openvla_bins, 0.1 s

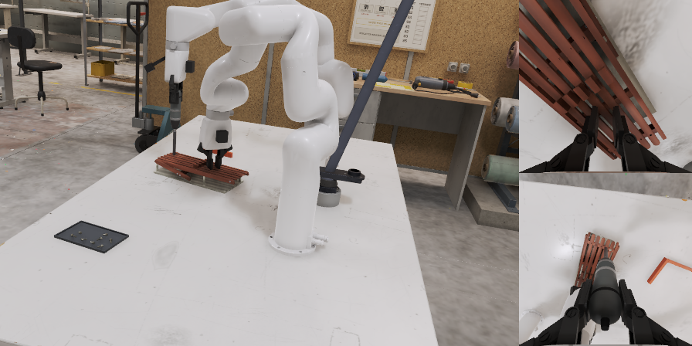R -280 -260 1580, -9 94 34, 11 -33 94, 35. L -151 -39 1566, -11 93 35, 87 -8 48, 20. Camera 593, 10 -93 -35

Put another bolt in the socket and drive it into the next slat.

128 128 128 128 128 128 57 128 128 128 128 128 128 57
